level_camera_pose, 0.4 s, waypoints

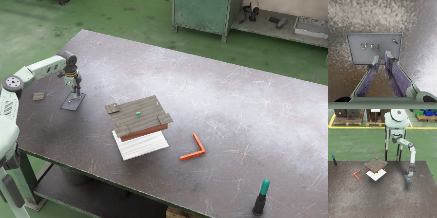R -519 1406 1611, 0 100 0, 26 0 97, 12. Base. Camera 1448, -1 69 73, 100 1 0
R370851653500600500526500597012 B500500500

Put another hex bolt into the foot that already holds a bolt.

R370853653500600500526500597011
